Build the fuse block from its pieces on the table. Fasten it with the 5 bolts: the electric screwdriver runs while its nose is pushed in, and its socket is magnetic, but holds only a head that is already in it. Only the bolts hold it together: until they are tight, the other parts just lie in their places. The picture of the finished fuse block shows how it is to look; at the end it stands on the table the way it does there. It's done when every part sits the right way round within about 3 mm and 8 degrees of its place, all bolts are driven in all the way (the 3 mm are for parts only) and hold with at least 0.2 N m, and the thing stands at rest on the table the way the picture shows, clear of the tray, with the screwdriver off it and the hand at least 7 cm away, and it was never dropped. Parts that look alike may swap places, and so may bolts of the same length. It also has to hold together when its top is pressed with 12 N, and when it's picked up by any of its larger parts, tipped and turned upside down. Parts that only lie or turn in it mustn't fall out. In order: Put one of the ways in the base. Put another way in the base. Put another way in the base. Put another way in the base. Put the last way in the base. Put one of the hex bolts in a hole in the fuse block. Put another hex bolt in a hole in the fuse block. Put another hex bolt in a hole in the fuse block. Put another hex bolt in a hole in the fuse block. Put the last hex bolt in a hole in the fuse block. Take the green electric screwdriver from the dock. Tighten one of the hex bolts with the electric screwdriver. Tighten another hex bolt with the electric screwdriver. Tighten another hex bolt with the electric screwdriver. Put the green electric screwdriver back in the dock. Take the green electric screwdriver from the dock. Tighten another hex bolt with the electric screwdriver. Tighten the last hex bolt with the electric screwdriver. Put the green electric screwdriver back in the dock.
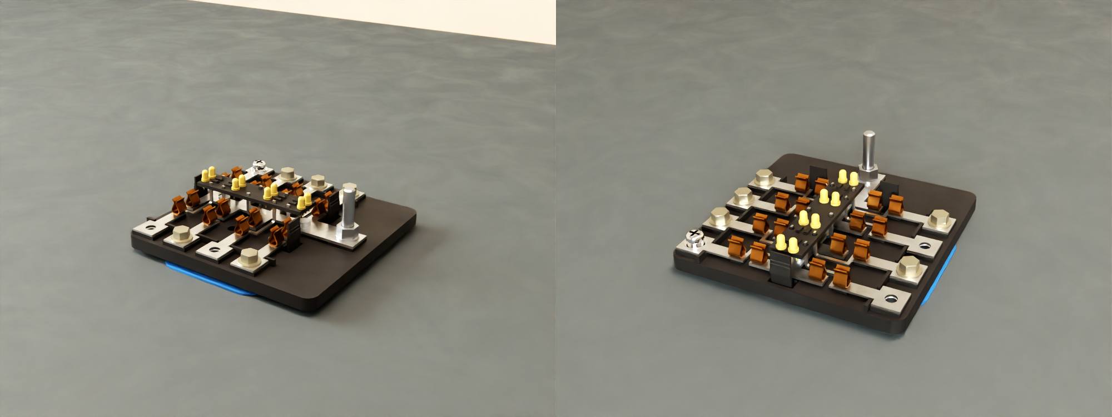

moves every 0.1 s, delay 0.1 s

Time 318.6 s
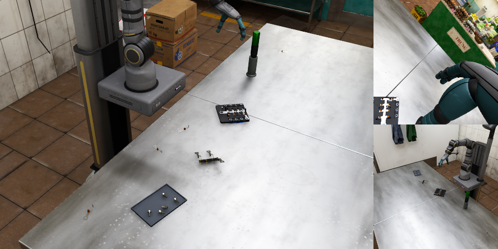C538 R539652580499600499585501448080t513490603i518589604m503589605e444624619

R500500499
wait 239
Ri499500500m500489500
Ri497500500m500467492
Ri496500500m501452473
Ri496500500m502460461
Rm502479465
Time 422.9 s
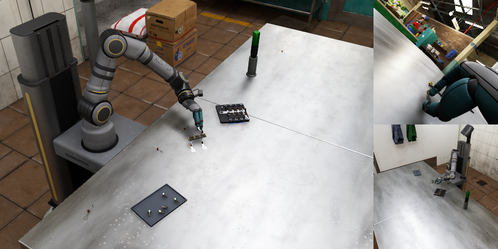C538 R513733545521585452528448419008t512524604i513553605m506537561e432659570

R499499500513500505500t500496500i500503500
R499499500512500505500
R499499500511500504500t500497501i500504500
R500498501509500504500
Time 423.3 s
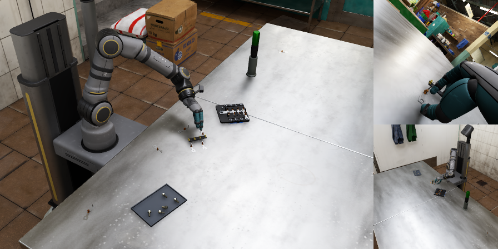C538 R512733546516592463530460413013t512521604i513556605m506537562e430658567

R500498501507500502500t500500501
R500499500t500501500
hold
hold
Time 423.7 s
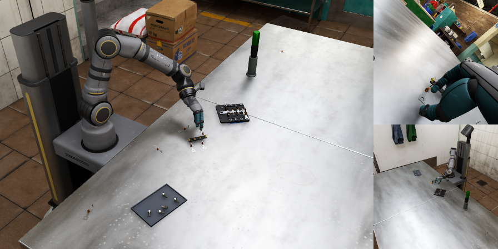C538 R512732546513595471531469410016t512519605i513559605m506537562e429657565

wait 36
R500497499
R500491499
R500482499
R499472499500500501500
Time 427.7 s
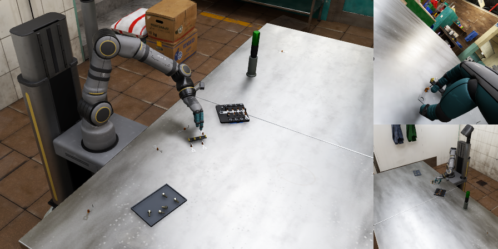C538 R512731546513595472531469410015t512520605i513559605m506537562e428657564

R495467500
R484471502
R474481503
R468490504
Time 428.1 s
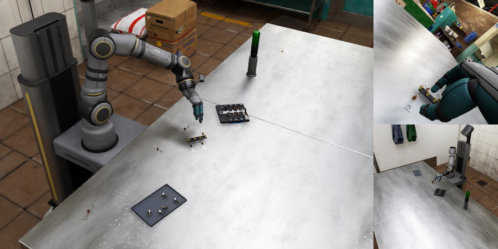C538 R510722547513595472531469410015t512520605i513559605m506537562e422655559

R470496503
R476499503500500500500
R484500502
hold
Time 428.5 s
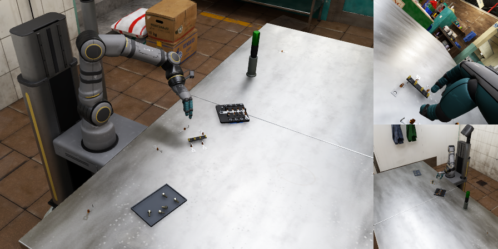C538 R500720548513595472532469410015t512520605i513559605m506537562e416654553

R497500500
R499500499
hold
hold
hold
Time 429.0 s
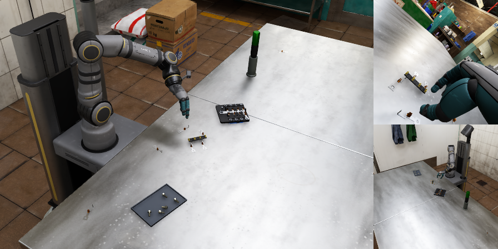C538 R499720548513595472532469410015t512520605i513559605m506537562e416654553

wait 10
B500503500
B500511500
B500522500
B500533500
B500542500
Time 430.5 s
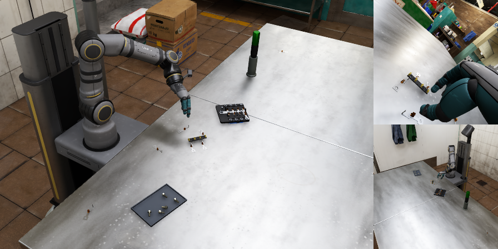C538 R501720553513595472532469410015t512520605i513559605m506537562e420654559

B500551500
B500559500
B500565500
B500570501
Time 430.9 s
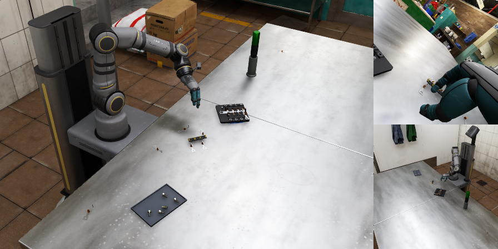C538 R511720568513595472532469410015t512520605i513559605m506537562e428654573

B500573501
B500575500
B500575500
B500573500
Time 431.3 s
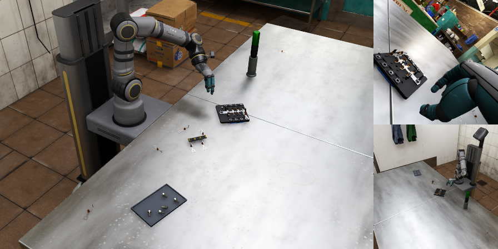C538 R525720593513595472532469410015t512520605i513559605m506537562e443654598

B500569500
B501564500
B501558500
B500550500
